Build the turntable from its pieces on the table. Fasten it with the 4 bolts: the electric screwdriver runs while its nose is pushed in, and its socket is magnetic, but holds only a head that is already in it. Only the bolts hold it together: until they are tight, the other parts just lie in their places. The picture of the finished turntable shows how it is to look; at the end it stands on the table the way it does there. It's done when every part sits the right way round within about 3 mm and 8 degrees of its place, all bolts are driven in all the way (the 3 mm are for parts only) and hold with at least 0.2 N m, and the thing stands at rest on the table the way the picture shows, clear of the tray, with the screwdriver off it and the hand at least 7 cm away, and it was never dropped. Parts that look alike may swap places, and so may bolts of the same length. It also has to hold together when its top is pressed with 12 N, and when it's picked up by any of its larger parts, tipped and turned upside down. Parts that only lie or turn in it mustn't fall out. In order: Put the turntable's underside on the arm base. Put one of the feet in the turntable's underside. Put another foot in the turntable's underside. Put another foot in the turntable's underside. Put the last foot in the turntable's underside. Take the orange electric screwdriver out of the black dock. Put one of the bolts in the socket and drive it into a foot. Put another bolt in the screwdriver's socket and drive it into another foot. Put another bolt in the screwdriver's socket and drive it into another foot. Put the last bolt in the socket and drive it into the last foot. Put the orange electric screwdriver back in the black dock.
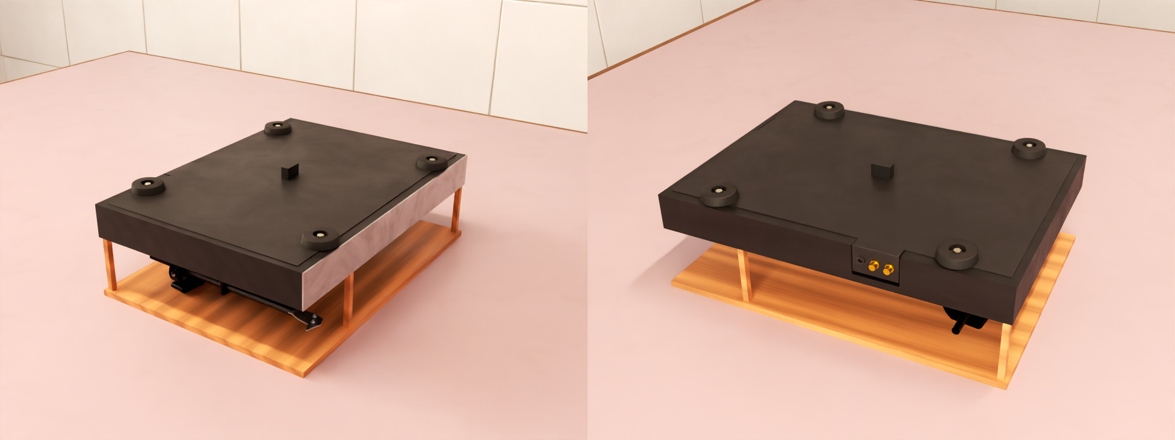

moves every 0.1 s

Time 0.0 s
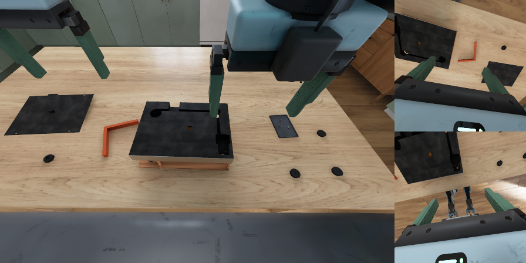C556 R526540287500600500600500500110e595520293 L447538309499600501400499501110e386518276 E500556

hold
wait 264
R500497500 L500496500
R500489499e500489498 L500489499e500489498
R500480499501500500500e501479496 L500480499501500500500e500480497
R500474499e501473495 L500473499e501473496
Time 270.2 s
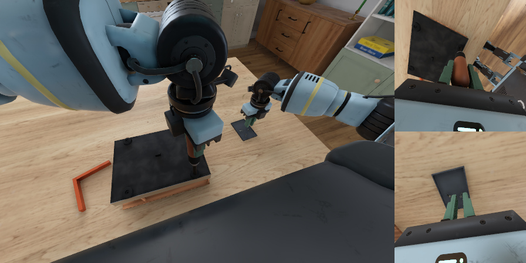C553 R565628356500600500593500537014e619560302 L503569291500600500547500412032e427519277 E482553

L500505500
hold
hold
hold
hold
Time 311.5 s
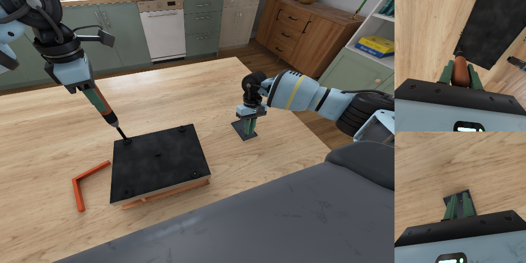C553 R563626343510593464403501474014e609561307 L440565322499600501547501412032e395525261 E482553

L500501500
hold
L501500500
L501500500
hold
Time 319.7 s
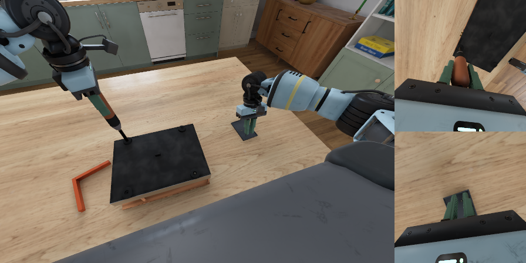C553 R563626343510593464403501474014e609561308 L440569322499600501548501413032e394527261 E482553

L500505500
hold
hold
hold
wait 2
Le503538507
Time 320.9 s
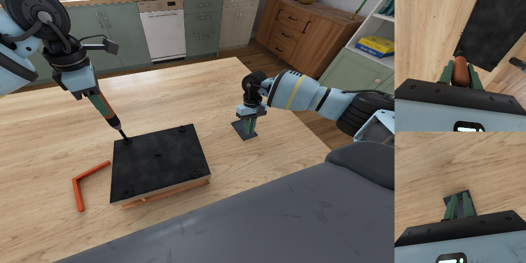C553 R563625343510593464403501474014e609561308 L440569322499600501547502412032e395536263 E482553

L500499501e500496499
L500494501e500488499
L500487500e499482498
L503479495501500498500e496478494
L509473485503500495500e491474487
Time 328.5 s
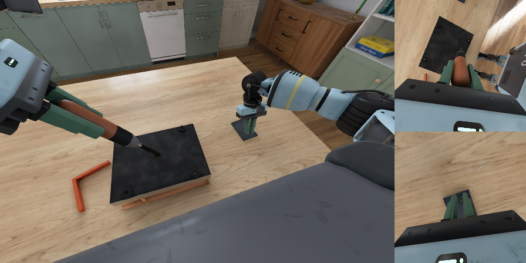C553 R563626343510593464403501474014e609561307 L462546289541590514546493412032e379528243 E482553

R501508500
R501512500
R501512500
R500509500
R500505500
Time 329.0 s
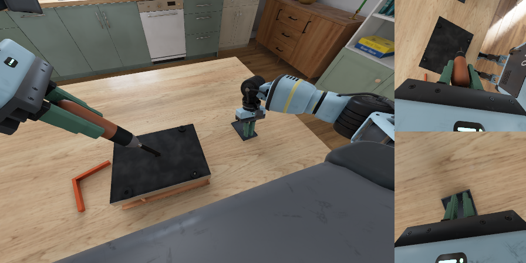C553 R563631343510593464403501474014e608563307 L462546289541590514546493412032e379528243 E482553

R500502500
R500501500
hold
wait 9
R499501500
hold
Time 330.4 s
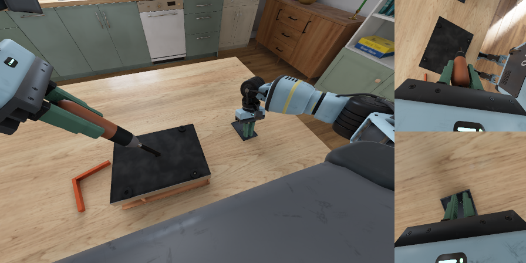C553 R563631343510593464403501474014e608564307 L462546289541590514546493412032e379528243 E482553

R499502500
R500502500
R500503500
R500503500
R500503500
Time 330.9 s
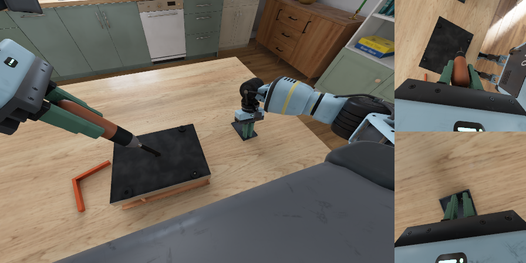C553 R563633343510593464403501474014e608564307 L462546289541590514546493412032e379528243 E482553

R500502500
hold
R500501500
hold
R500500500
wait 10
R500500500500500500486
hold
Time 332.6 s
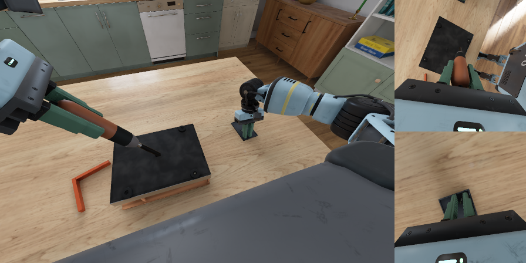C553 R563633343510593464403500474008e607564307 L462546289541590514546493412032e379528243 E482553

hold
hold
hold
hold
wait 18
R500498500
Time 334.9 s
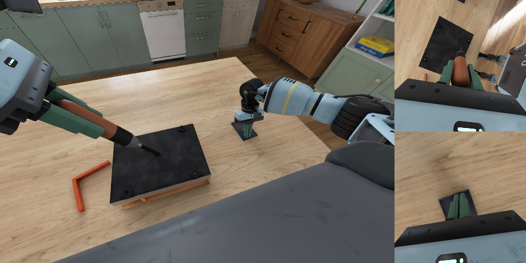C553 R563633343510593464403501474002e607564307 L462546289541590514546493412032e379528243 E482553

R501492499
R499485498500499501500
R493476495500496504500
R484472490501491508500
R473474483502485513500
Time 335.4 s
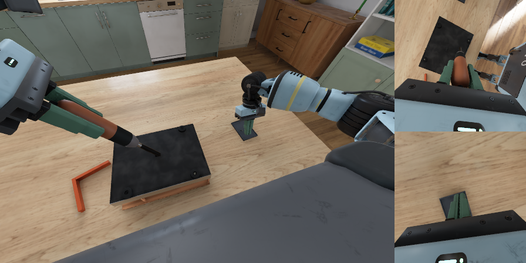C553 R559624341507593465405495468002e610561307 L462546289541590514546493412032e379528243 E482553

R464478477502480517500
R460480475503478519500
R460479475503477520500
R459478475504477519500
R458478475506478519500
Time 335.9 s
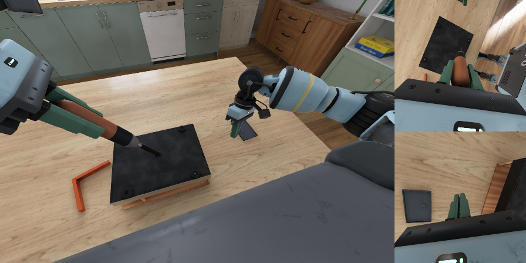C553 R539612328488595470432471433002e612561306 L462546289541590514546493412032e379528243 E482553

R458478475507478519500
R459478475507478518500
R459480475508478518500e491501505
R459481474510479518500
R459480474511479518500
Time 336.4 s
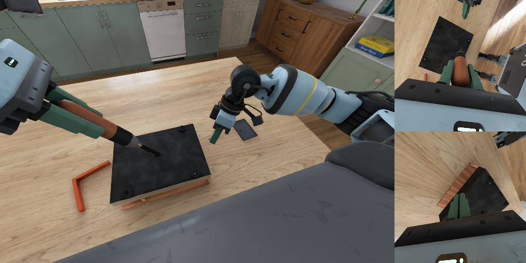C553 R516601315467591476477468408002e608562308 L462546289541590514546493412032e379528243 E482553

R458479474512479517500
R458478475513479517500
R459478475513480517500
R460479476514481516500
R464484479513483514500
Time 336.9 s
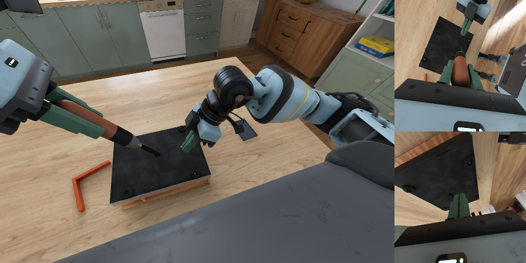C553 R493589301448584481521491403002e596565312 L462546289541590514546493412032e379528243 E482553

R473498485508490509500
R483509492503496504500e489506501
R492508497
hold
hold
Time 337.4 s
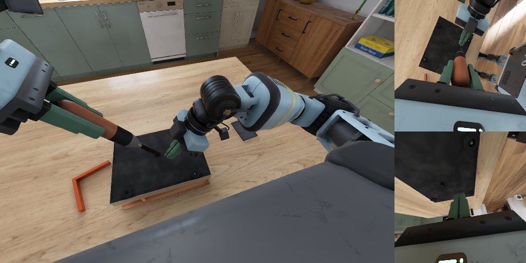C553 R485590297443580482531501405002e590567313 L462547289541590514546493412032e379528243 E482553

hold
hold
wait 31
R501500500501500497500
R502500500502500494500
R502500500502500493500
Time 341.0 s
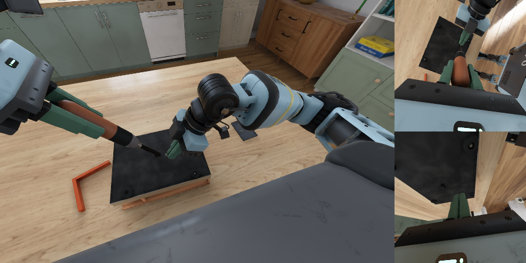C553 R486590297448584484531501405002e589566314 L462547289541590514546493412032e379528243 E482553

R502500500502500493500
R501500500502500495500
hold
hold
hold
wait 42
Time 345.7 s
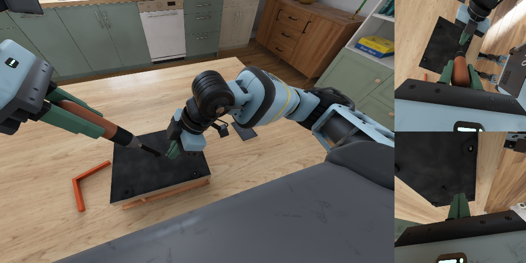C553 R486590297453587485531501405002e585564316 L462547289541590514546493412032e379528243 E482553

L504501501
L510505504
L511506504
L506503503
R500499500 L502500500
